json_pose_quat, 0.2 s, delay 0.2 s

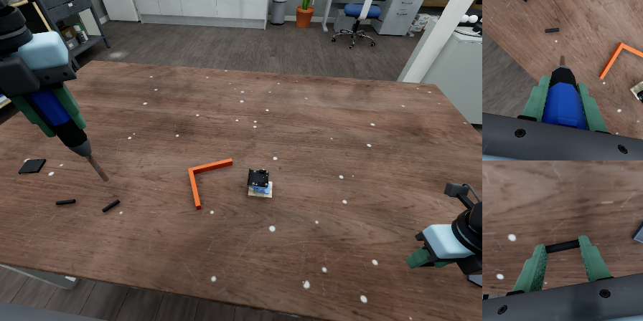R 396 -338 807, 0 0 -100, 16 -99 0, 42. L 441 331 1047, 0 0 -100, 58 -81 0, 33. Base. Head 8 48. Camera 207 11 1266, 66 9 -74, 14 -99 0
{"right": {"position": [0.396, -0.338, 0.807], "rotation": [0.001, -0.997, -0.083, 0.000], "gripper": 0.042}, "left": {"position": [0.441, 0.331, 1.047], "rotation": [0.001, -0.952, -0.307, -0.001], "gripper": 0.033}, "base": [0.000, 0.000, 0.000], "head": [0.138, 0.839]}

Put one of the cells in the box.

{"right": {"position": [0.455, -0.397, 0.830], "rotation": [-0.002, -0.999, -0.052, 0.000], "gripper": 0.032}, "left": {"position": [0.441, 0.330, 1.048], "gripper": 0.000}}
